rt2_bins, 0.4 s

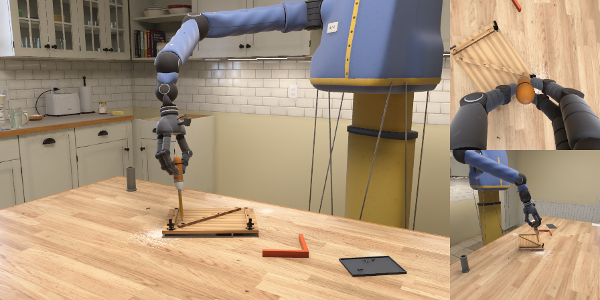R 907 -17 211, 6 34 -94, 94 29 16, 17, tips 0 -24 175, 15 19 177, -15 12 176. Base. Camera 1483 1174 523, -53 -83 -19, -84 54 0

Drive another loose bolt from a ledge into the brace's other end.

0 127 129 122 128 128 128 251 128 128 128 128 128 128 128 128 128 128 128 128
